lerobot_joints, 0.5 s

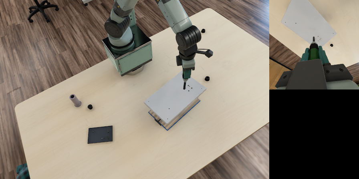R joints -35 26 -27 101 17 54 118, 461 97 317, 3 5 -100, -89 47 0, 32. Camera 894 -322 1084, -53 18 -83, 49 86 -13
{"j1.pos": -34.5, "j2.pos": 26.2, "j3.pos": -26.5, "j4.pos": 101.4, "j5.pos": 17.1, "j6.pos": 53.9, "j7.pos": 118.2, "grip.pos": 34}

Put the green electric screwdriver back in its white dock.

{"j1.pos": -25.1, "j2.pos": 17.9, "j3.pos": -30.4, "j4.pos": 107.7, "j5.pos": 14.1, "j6.pos": 56.2, "j7.pos": 105.9, "grip.pos": 0}
